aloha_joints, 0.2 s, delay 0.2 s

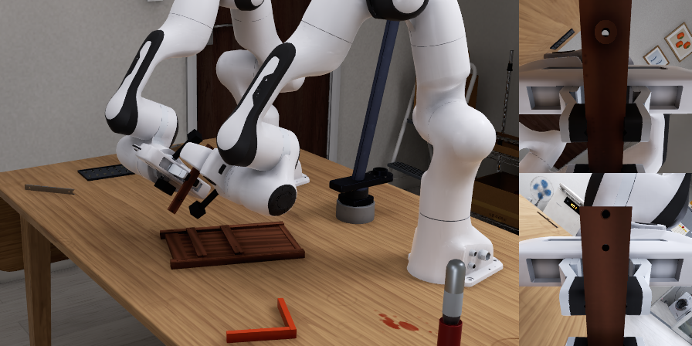R joints 37 25 -17 133 109 90 -15, 492 -7 190, -6 100 0, 77 4 63, 20. L joints 23 14 0 142 114 79 -198, 467 8 220, 7 -100 0, 77 5 63, 20. Camera 1359 1529 774, -54 -78 -31, -83 56 2
[0.394, 0.250, -0.004, 2.473, 1.988, 1.387, -3.451, 0.25, 0.637, 0.438, -0.305, 2.314, 1.899, 1.566, -0.262, 0.25]

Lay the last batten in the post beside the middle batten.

[0.393, 0.251, -0.005, 2.472, 1.988, 1.391, -3.459, 0.43, 0.637, 0.438, -0.305, 2.315, 1.899, 1.567, -0.263, 0.00]
